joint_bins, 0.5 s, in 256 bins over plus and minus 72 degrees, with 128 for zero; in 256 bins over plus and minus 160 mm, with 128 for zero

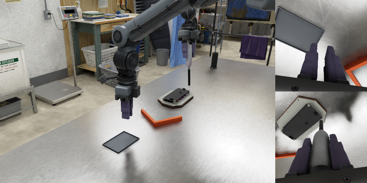R joints 96 42 -123 128 -51 -7 48, 317 -131 206, -8 24 -97, -86 -51 -6, 31. L joints 78 33 -116 65 -57 4 -68, 551 312 86, 0 0 -100, -22 -97 0, 16. Torso joints 516. Base. Camera 399 1101 513, 13 -91 -39, -99 -14 0

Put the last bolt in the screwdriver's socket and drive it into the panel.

124 127 127 125 130 126 125 0 128 128 128 128 128 128 128 44 128 128 128 128
